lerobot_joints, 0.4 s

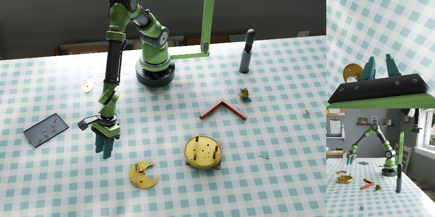R joints 40 30 16 109 -33 25 -139, 431 -225 823, 32 -20 -92, -77 -63 -13, 32. Camera 1229 -98 1974, -64 7 -76, 11 99 0
{"j1.pos": 40.1, "j2.pos": 29.7, "j3.pos": 16.4, "j4.pos": 108.7, "j5.pos": -32.6, "j6.pos": 25.5, "j7.pos": -139.3, "grip.pos": 34}

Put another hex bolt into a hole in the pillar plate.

{"j1.pos": 38.8, "j2.pos": 29.0, "j3.pos": 0.1, "j4.pos": 116.6, "j5.pos": -37.7, "j6.pos": -1.3, "j7.pos": -131.7, "grip.pos": 34}
